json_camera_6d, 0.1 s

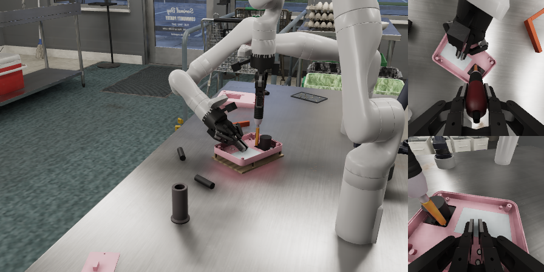R 119 28 1298, 66 69 -29, -62 30 -72, 8. L 179 -121 1271, -1 91 41, 20 -40 90, 29. Camera 579, 0 -92 -39
{"right": {"position": [0.119, 0.028, 1.298], "rotation": [0.415, -0.656, -0.630, -0.625, 0.298, -0.722], "gripper": 0.008}, "left": {"position": [0.179, -0.121, 1.271], "rotation": [-0.979, -0.088, 0.184, 0.204, -0.396, 0.895], "gripper": 0.029}}

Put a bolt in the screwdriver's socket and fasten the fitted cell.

{"right": {"position": [0.119, 0.031, 1.299], "rotation": [0.416, -0.653, -0.633, -0.626, 0.299, -0.721], "gripper": 0.009}, "left": {"position": [0.179, -0.119, 1.272], "rotation": [-0.979, -0.088, 0.184, 0.204, -0.395, 0.896], "gripper": 0.000}}
